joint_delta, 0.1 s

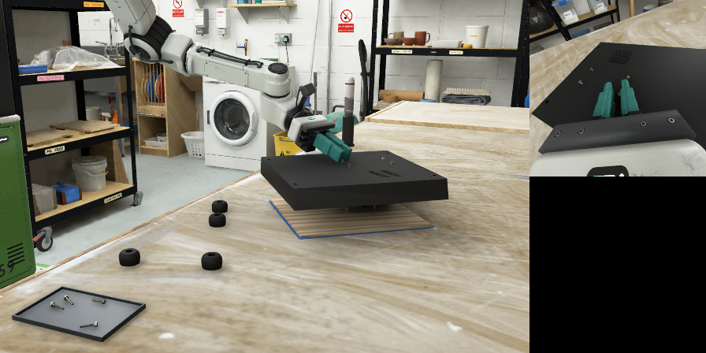R joints -114 50 110 94 68 28 73, 736 294 122, 87 -31 -39, -34 -94 0, 16. Torso joints 567. Base. Camera 1128 -801 375, -45 85 -26, 88 47 0

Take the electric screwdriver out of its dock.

B500500500
